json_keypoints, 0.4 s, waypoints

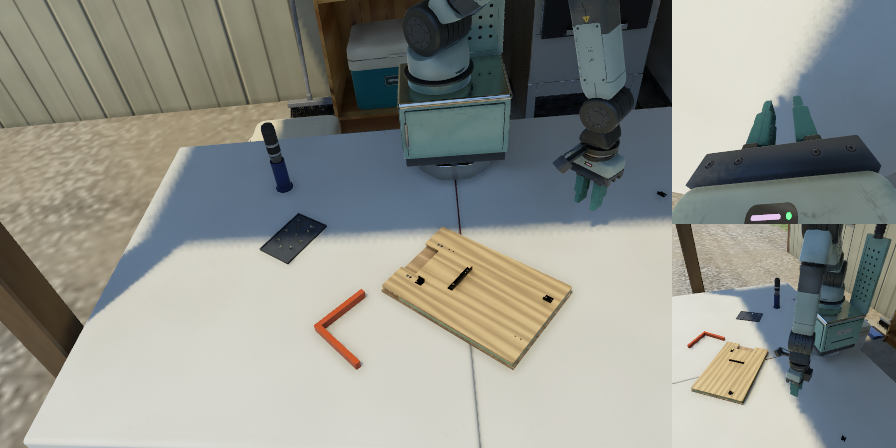R 288 268 840, 0 0 -100, -77 -64 0, 27. Camera 1205 -51 1654, -72 -19 -67, -10 98 -16
{"arm": {"points": [287.4, 268.3, 959.6, 305.6, 283.2, 839.7, 269.7, 253.4, 839.6]}}

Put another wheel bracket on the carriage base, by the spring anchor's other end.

{"arm": {"points": [216.6, 411.0, 952.8, 235.7, 424.7, 832.8, 197.4, 398.0, 832.7]}}
